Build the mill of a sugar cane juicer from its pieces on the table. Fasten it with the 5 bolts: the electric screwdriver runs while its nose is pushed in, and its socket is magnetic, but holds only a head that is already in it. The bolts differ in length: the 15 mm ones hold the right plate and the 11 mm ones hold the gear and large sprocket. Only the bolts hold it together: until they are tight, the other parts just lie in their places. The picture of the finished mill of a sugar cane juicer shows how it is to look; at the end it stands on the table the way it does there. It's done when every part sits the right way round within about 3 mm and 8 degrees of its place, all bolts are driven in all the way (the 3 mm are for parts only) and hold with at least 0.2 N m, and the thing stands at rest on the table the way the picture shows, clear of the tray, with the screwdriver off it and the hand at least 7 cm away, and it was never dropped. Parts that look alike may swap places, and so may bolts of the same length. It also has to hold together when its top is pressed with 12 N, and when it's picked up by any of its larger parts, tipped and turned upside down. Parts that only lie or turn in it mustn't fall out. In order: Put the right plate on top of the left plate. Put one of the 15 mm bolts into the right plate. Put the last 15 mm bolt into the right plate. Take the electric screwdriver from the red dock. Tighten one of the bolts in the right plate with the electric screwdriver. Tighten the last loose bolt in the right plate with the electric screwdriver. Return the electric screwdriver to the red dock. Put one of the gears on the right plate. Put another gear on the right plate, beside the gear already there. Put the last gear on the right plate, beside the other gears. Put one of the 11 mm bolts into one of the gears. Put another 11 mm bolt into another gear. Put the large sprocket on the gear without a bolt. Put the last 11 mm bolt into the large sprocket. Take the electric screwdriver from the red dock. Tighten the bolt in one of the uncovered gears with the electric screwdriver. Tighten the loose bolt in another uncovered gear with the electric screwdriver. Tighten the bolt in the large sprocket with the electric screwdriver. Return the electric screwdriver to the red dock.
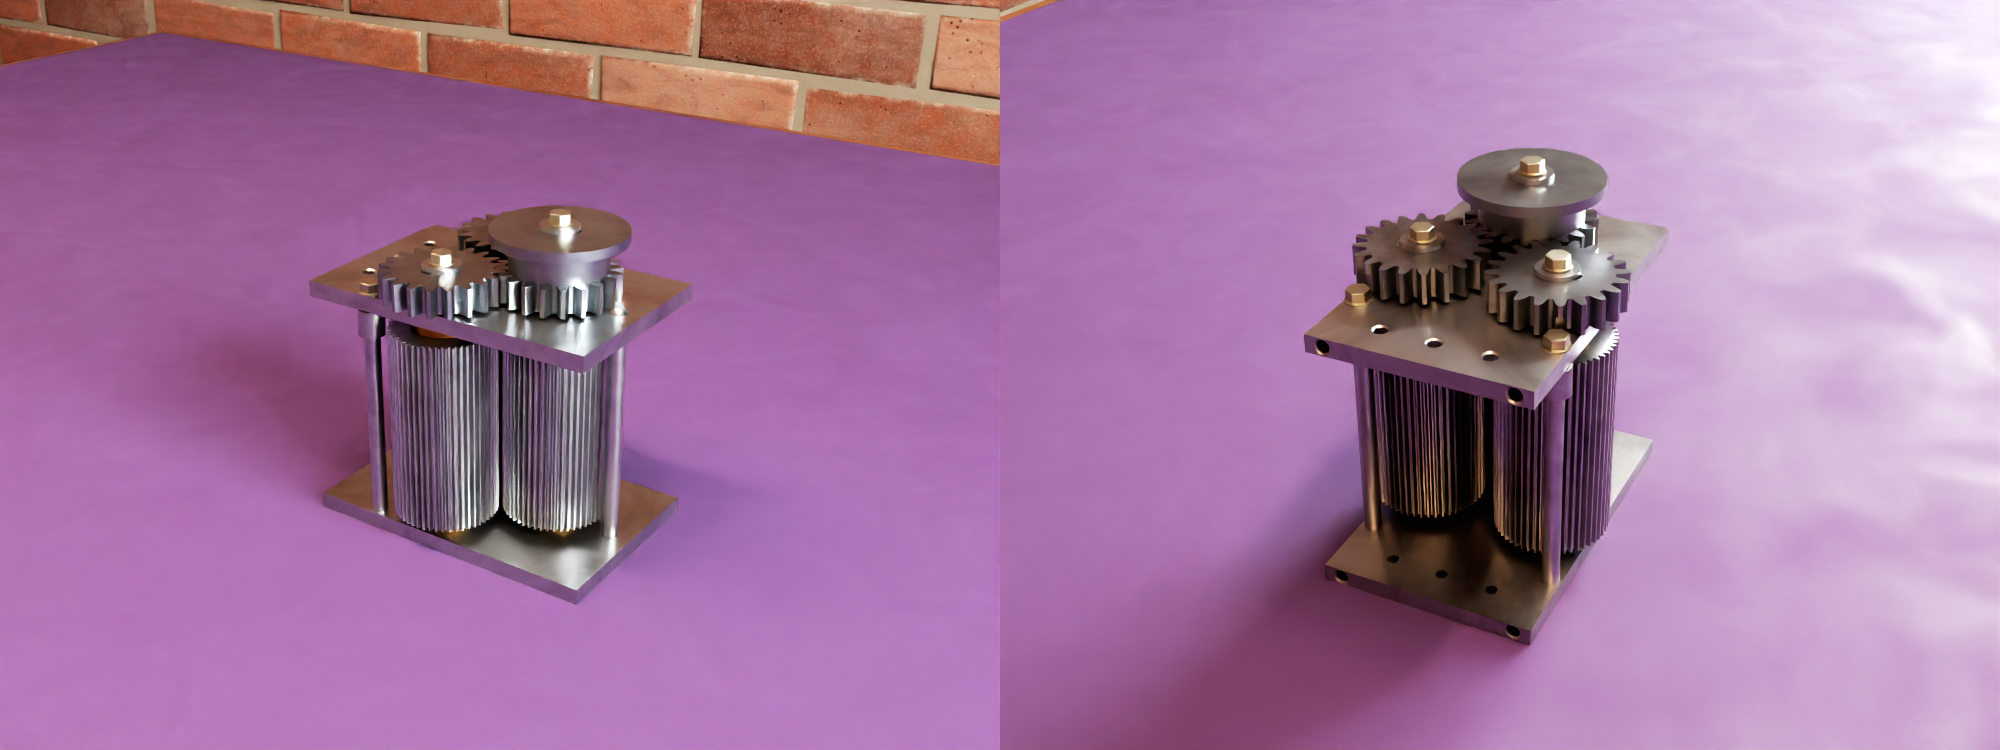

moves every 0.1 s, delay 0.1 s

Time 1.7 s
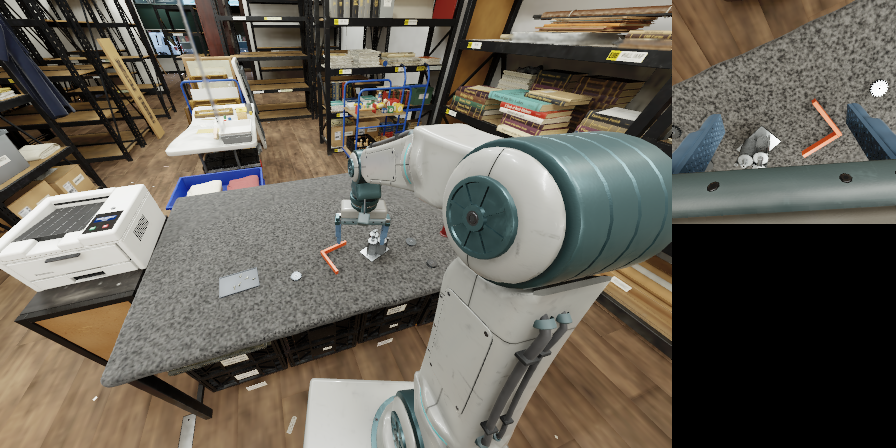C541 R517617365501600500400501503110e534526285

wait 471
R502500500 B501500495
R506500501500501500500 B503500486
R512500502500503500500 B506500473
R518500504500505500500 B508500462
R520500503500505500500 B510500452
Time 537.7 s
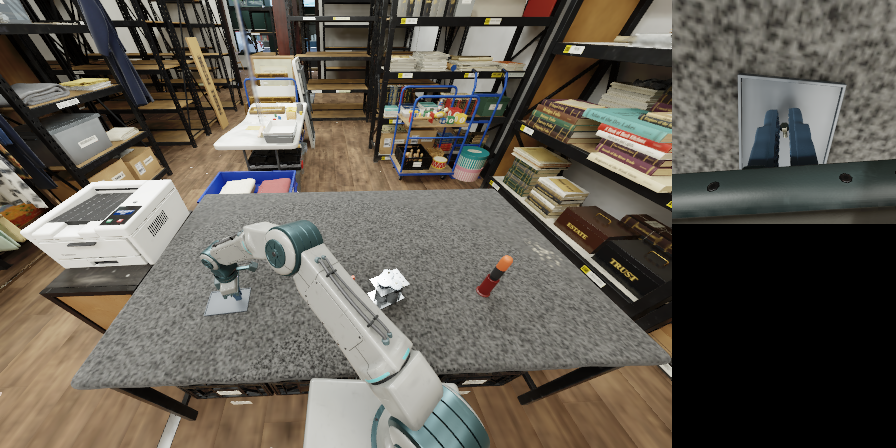C541 R410688365500600501531501405008e478584331

R534480500502501490500
R544484499503501488500
R550487499504501487500
R552488499504501486500
R552487499504501485500
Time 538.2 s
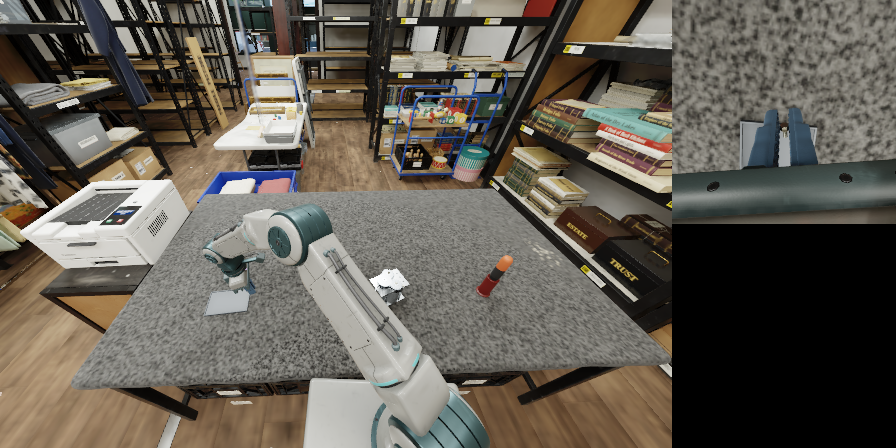C541 R428677365517598506530501405008e483571327

R553486501504500485500
R553486501504500485500
R552485502504501485500
R549485504504501485500
R549485504504501485500
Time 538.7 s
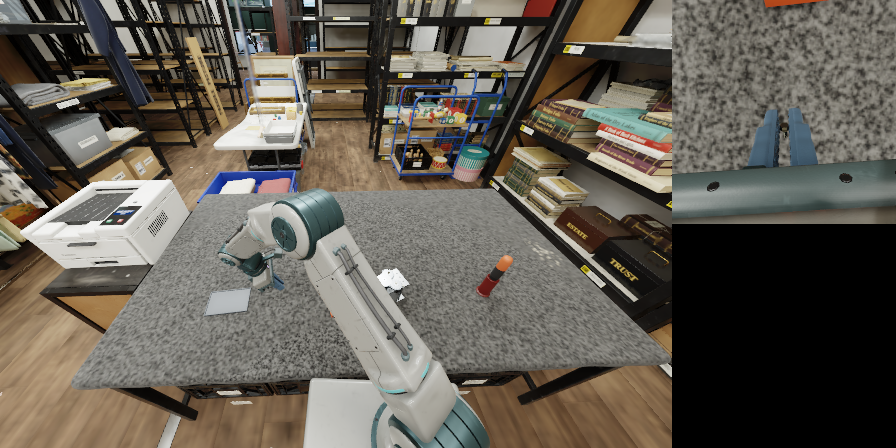C541 R454670365541591512529500404008e488561322

R550486504504501485500
R551485502504501485500
R552486501504501485500
R552486501504501485500
R551488502503501485500
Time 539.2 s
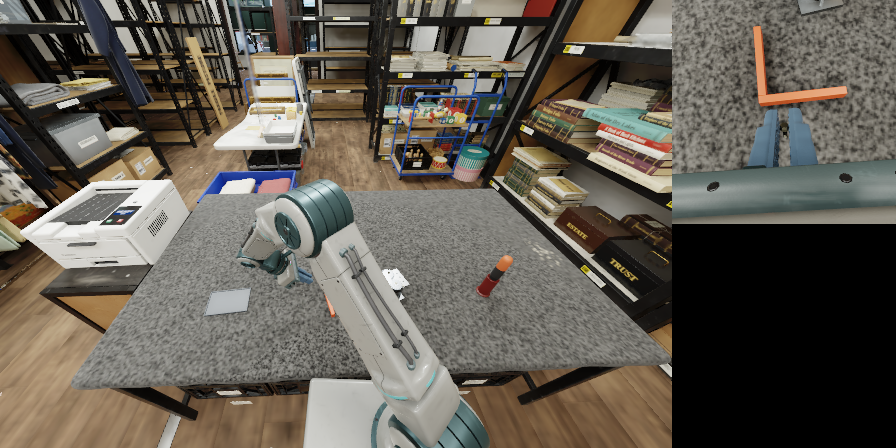C541 R480663367562576517527500404008e491555318

R550488502503501485500
R551488502504501485500
R552487500504500485500
R552486499503500485500
R552486499503501486500
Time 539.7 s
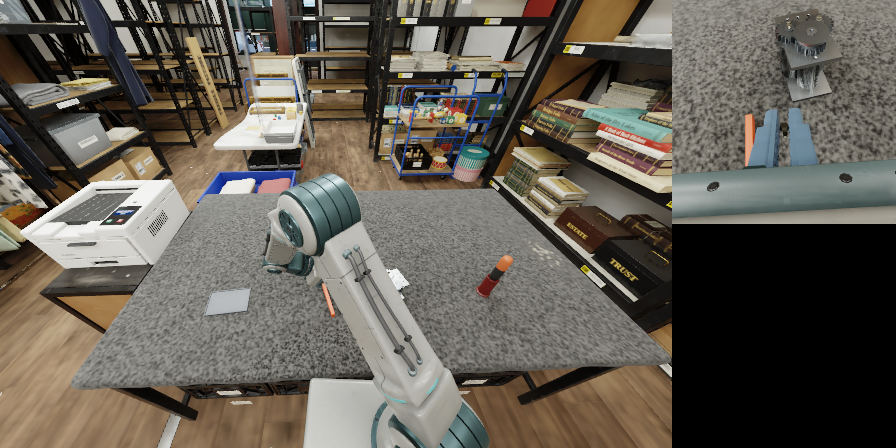C541 R506657368580556521526499403008e493552316

R551487500504501486500
R549487499503501486500
R546487497503500486500
R539491496503500488500
R530497497502500491500
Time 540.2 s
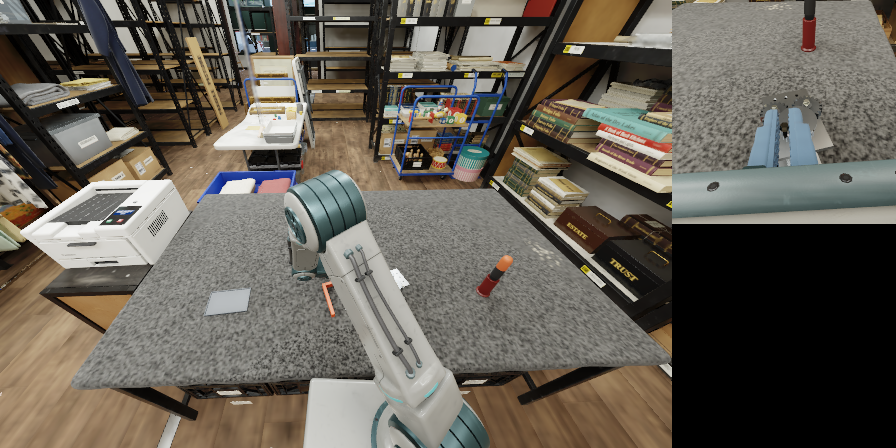C541 R532650367592534522524498403008e495551317

R520508499501501494500
R513517500501501496500
R506520500
R501517500
R500510499
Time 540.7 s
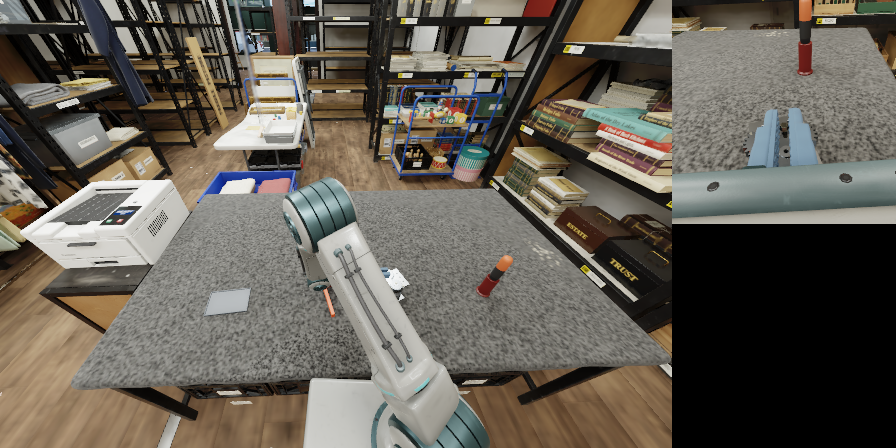C541 R542655366595523522523498403008e492559323

hold
R500501499
hold
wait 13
R500501501
R500502501
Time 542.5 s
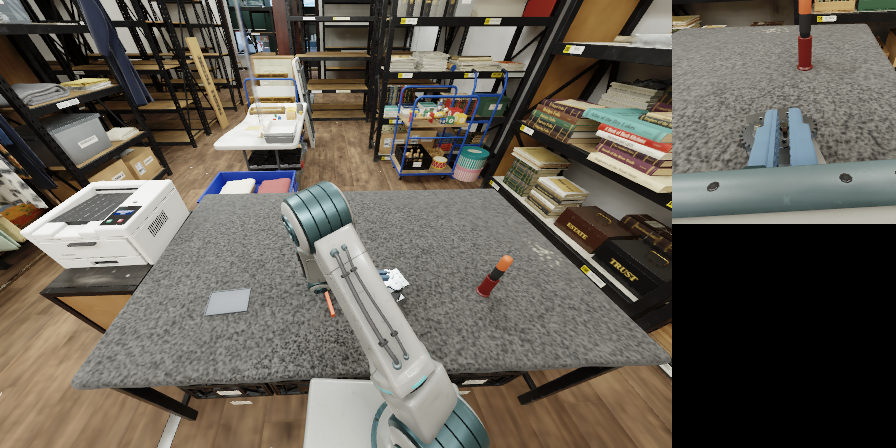C541 R542657366595523522523498403008e491560324

R500502501
hold
R500501500
R500502500
hold
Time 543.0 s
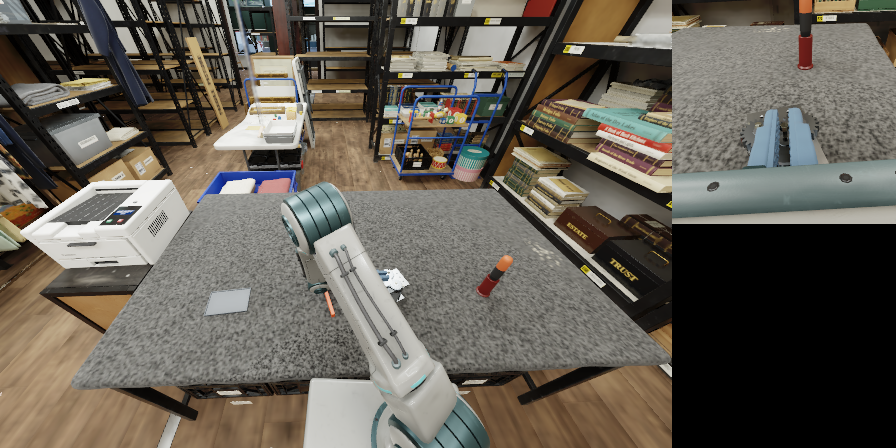C541 R542658366595523522523498403008e491561324

R500502500
hold
R500502500
hold
R500502500
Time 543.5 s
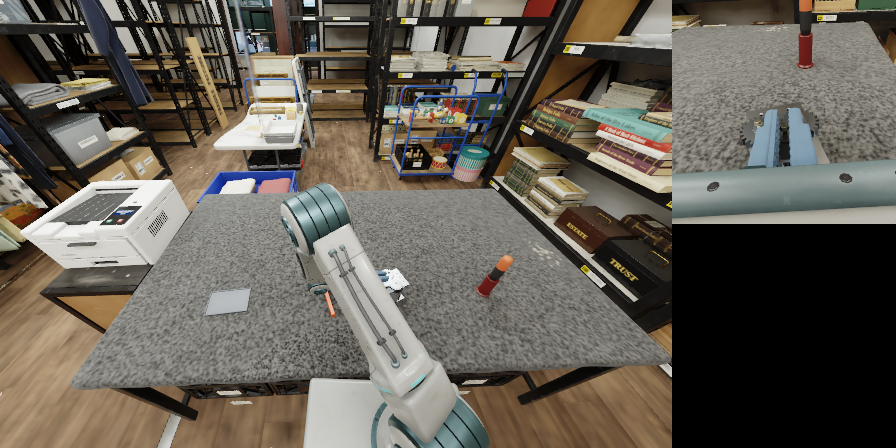C541 R542658366595523522523498403008e491561325

hold
R500502500
hold
R500502500
hold
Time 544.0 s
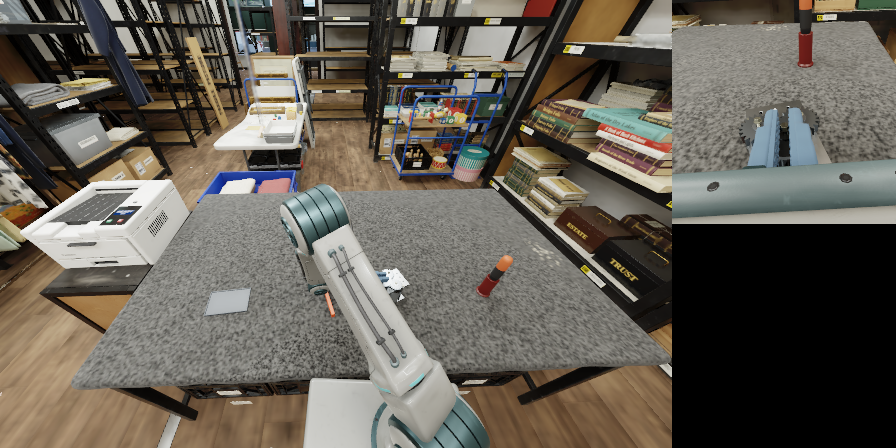C541 R542659366595523522523498403008e490562325

R500502500
hold
R500502500
hold
hold
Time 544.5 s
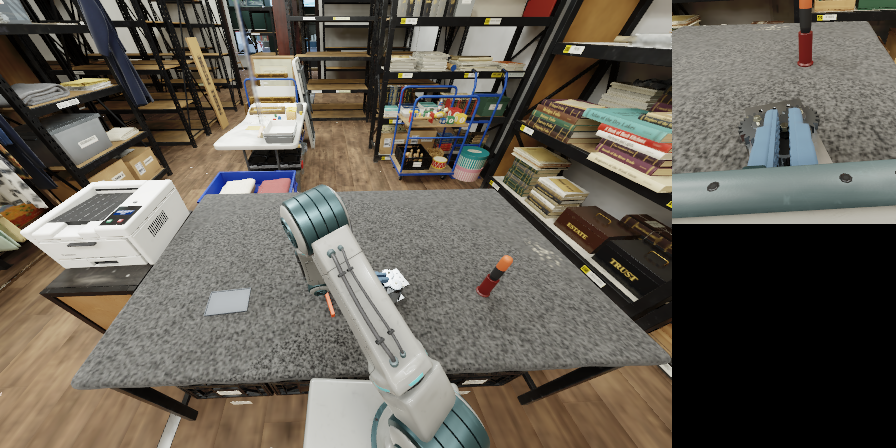C541 R542660366595523522523498403008e490563326

hold
hold
hold
hold
hold
hold
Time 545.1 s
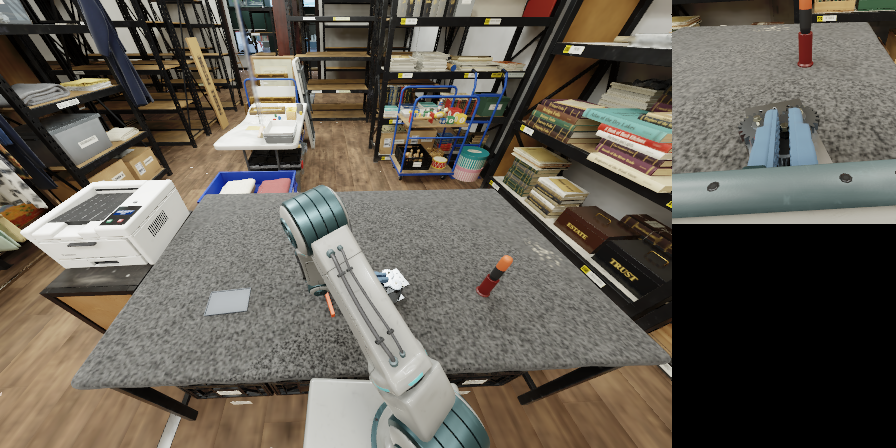C541 R542660366595523522523498403008e490563326

hold
hold
hold
hold
hold
hold
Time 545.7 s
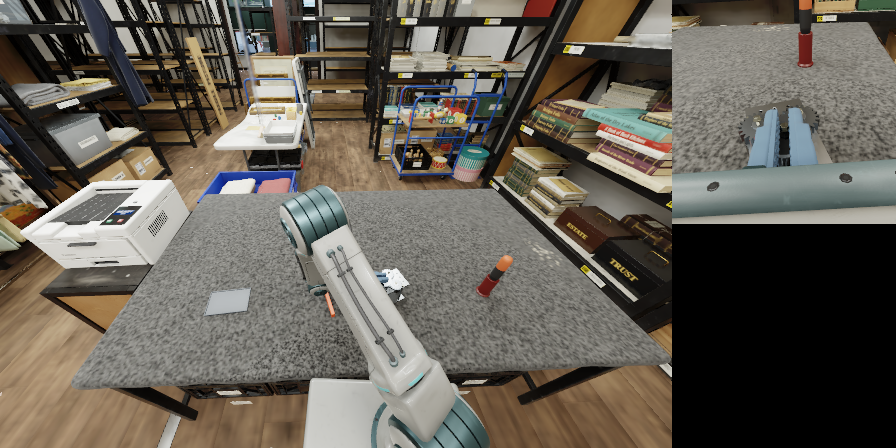C541 R542660366595523522523498403008e490563326

hold
hold
hold
hold
hold
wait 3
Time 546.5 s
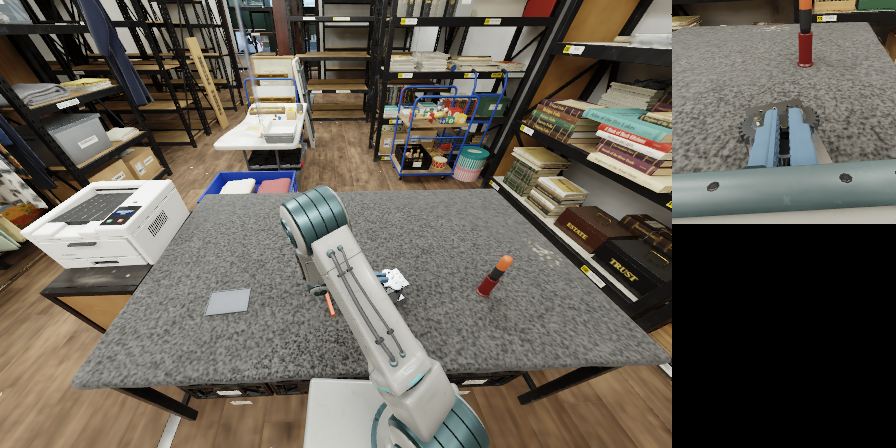C541 R542660366595523522523498403008e490563326

hold
hold
R500502500500500500514
R500502500500500500511
hold
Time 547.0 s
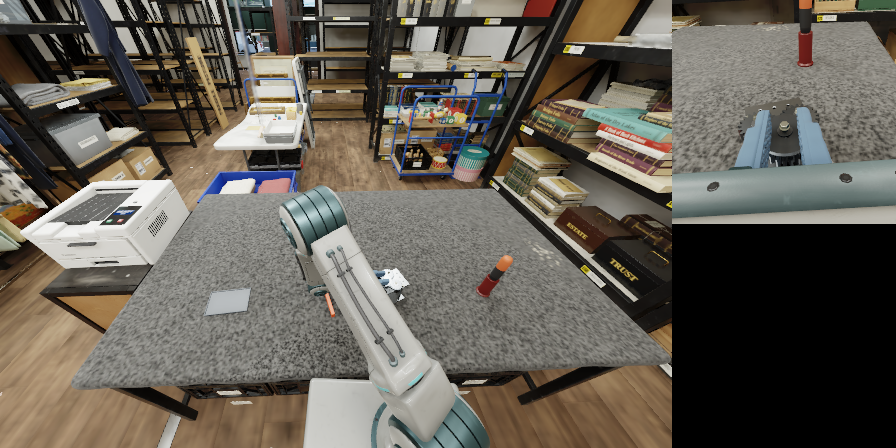C541 R541660366595523522523498403022e490563326

hold
hold
R500499501
R500498501
hold
hold
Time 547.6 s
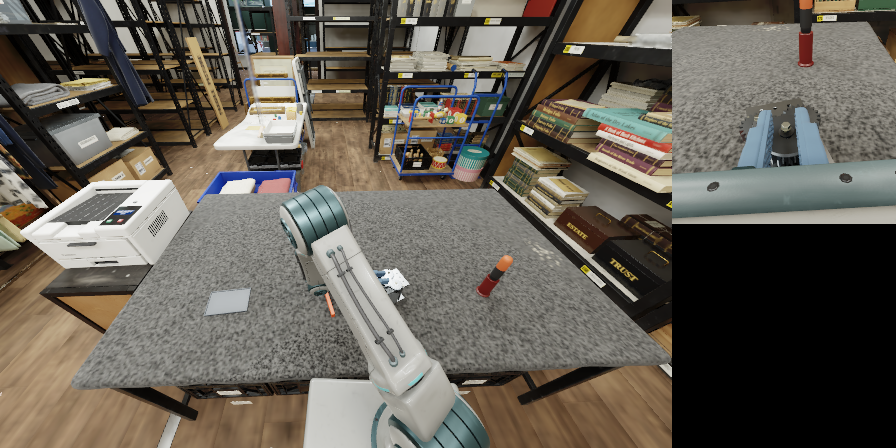C541 R541660367595523522523498403019e490563326

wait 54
R500498500
R499491500
R499483500500500501540
R503479499499503503540
R510479499499506505532
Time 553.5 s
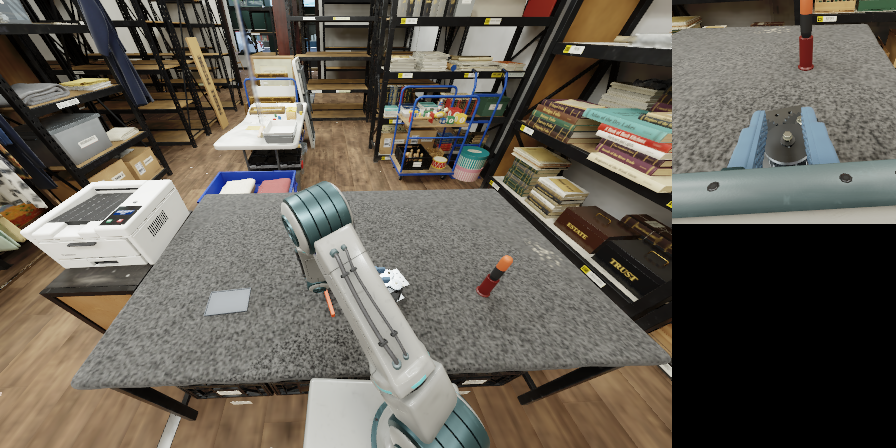C541 R541655367595524522523498403045e491560324

R521484501499510508500
R532489502499514512500
R541492502499518515500
R546492502500520517500
R548492502502521518500
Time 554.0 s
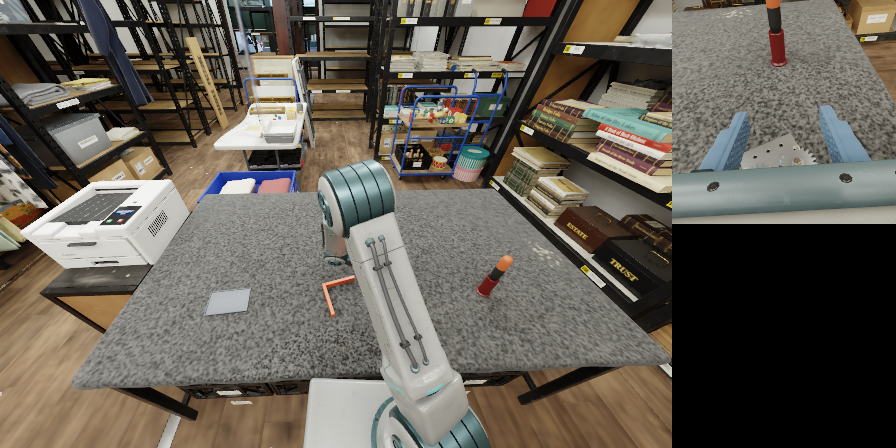C541 R556649367591542499500498400062e506549322

R549492503503521519500
R548490502504521519500
R547488501505521518500
R548487501507521517500
R549488502508521517500
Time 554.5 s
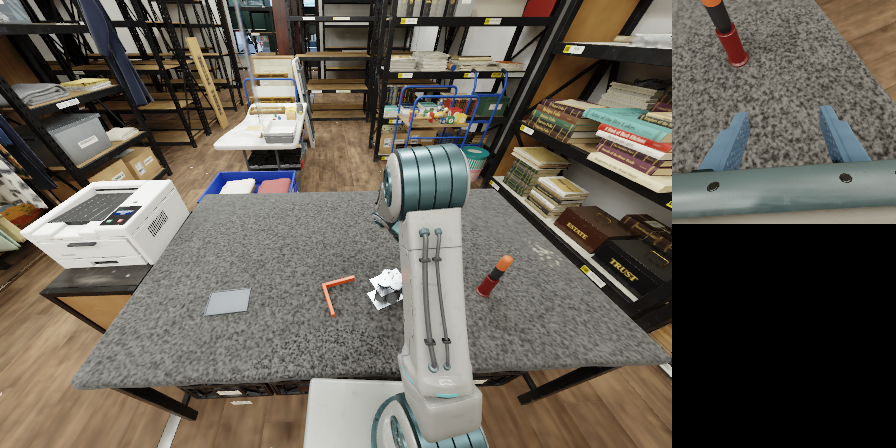C541 R580644368567569473464499407062e529542321

R550489504510521516500
R549490505511521515500
R548490505512521514500
R547490505512521514500
R548489504514521513500
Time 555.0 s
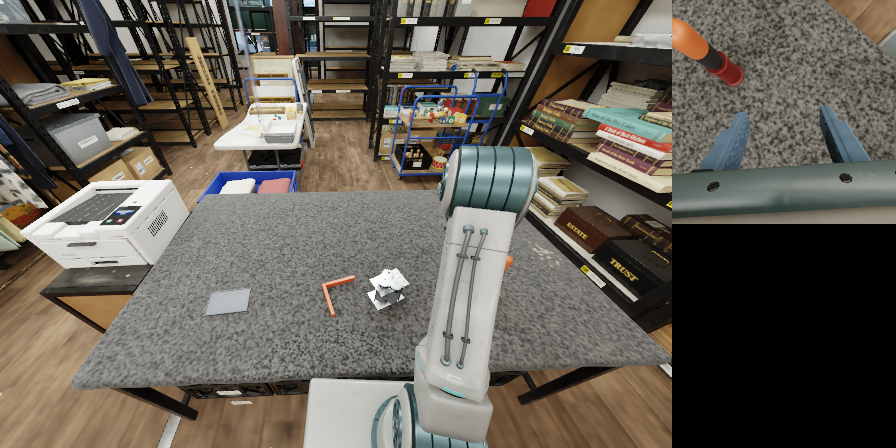C541 R606638370533589469432500427062e549542320

R548489504515521511500
R548489504516521510500
R547490505516520509500
R543492505514518507500
R537495505512515505500
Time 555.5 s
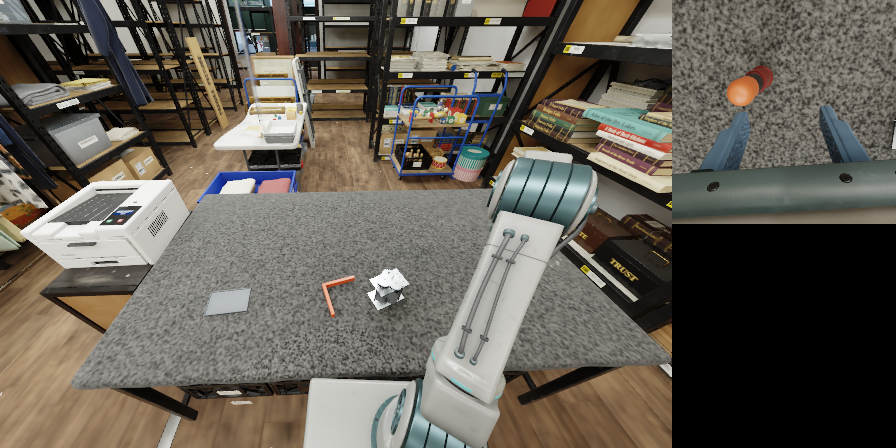C541 R630633372506599487410500457062e568546318

R527503504510511504500
R518511503508508502500
R509516501
R503516501502502500500
R500510501
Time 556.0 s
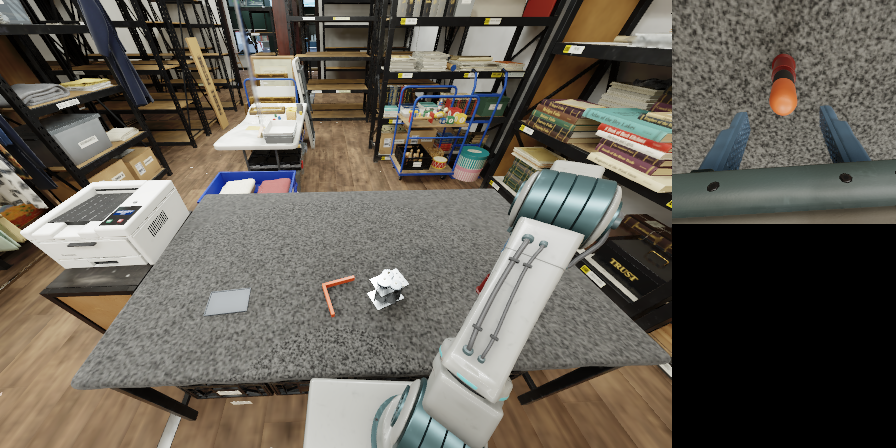C541 R641637373501600499404500471062e578550317

R500504500500500500500
hold
R500500499
hold
hold
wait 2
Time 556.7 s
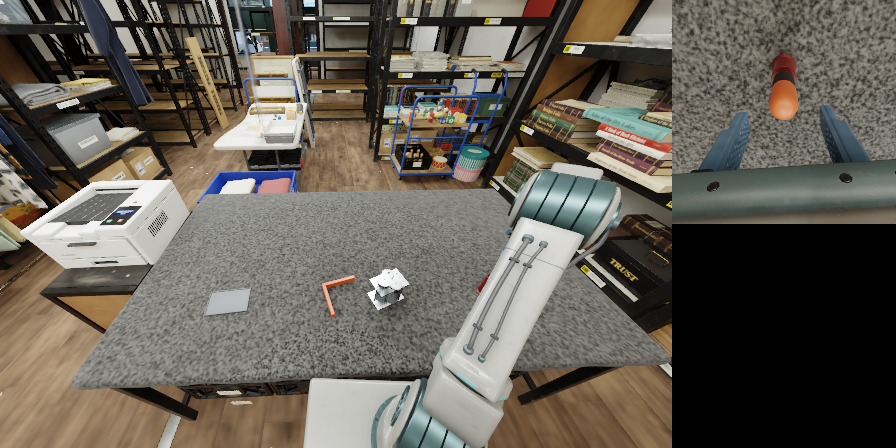C541 R641639373500600500404500471062e579551317

R500502500
R500509500
R500518500
R500527499
R500533499
R501535499
